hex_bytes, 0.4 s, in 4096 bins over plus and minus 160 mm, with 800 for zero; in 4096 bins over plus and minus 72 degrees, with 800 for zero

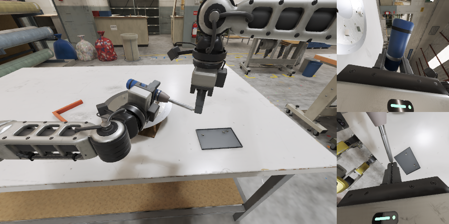R 85 220 298, -1 100 0, 31 0 95, 2. L -41 198 361, 31 1 95, 23 -97 -7, 34. Base. Head -4 38. Camera 392, 0 62 79, 100 0 0

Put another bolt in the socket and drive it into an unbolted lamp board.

7B17FD817800800800FFF800800800800800800FFF800800800800800
